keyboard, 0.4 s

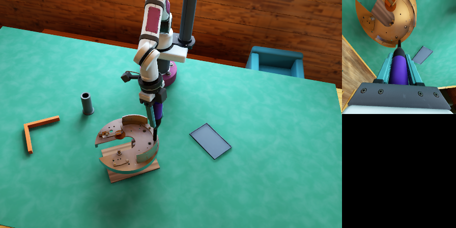R 12 800 629, 15 99 -7, 50 -1 86, 35. Camera 1042, 6 77 63, 100 -7 0

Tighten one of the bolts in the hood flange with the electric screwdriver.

> f1 x35
